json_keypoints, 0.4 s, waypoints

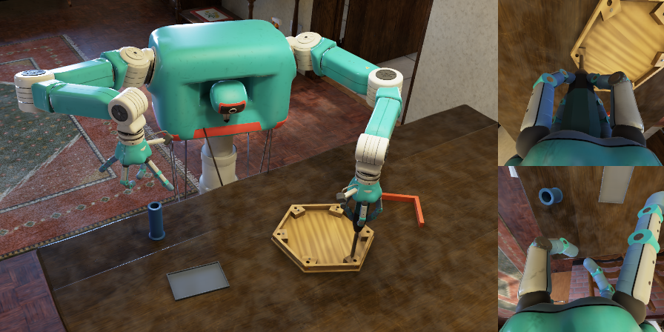R 433 -320 280, 1 0 -100, 80 -61 0, 16, tips 0 -15 111, 95 0 110, 0 15 111, -96 0 109. L 584 236 177, 1 2 -100, -41 -91 -2, 26, tips 0 20 121, 20 0 122, 0 -20 122, -20 0 122. Base. Camera 1527 -386 1104, -77 25 -58, 28 96 4
{"right": {"points": [432.0, -319.7, 399.7, 418.2, -308.7, 279.6, 447.1, -330.6, 279.7], "thumb": [0.0, -14.8, 111.1], "index": [95.0, 0.0, 109.6], "middle": [0.0, 14.9, 111.3], "ring": [-95.8, 0.0, 108.7]}, "left": {"points": [583.0, 233.1, 296.6, 574.4, 214.4, 176.1, 593.4, 256.8, 177.1], "thumb": [0.0, 20.0, 121.4], "index": [19.6, 0.0, 122.0], "middle": [0.0, -19.9, 122.4], "ring": [-20.2, 0.0, 122.2]}, "base": [0.0, 0.0, 0.000]}

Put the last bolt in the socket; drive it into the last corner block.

{"right": {"points": [432.8, -319.9, 400.0, 418.8, -308.6, 280.0, 447.9, -330.5, 280.0], "thumb": [0.0, -14.5, 111.1], "index": [97.8, 0.0, 106.5], "middle": [0.0, 15.2, 111.0], "ring": [-95.4, 0.0, 109.4]}, "left": {"points": [583.6, 233.7, 290.1, 577.2, 221.0, 169.9, 590.1, 250.1, 170.4], "thumb": [0.0, -8.1, 102.3], "index": [-21.4, -3.0, 87.1], "middle": [1.0, 21.2, 88.4], "ring": [20.9, -3.0, 88.3]}, "base": [0.1, -0.1, 0.001]}
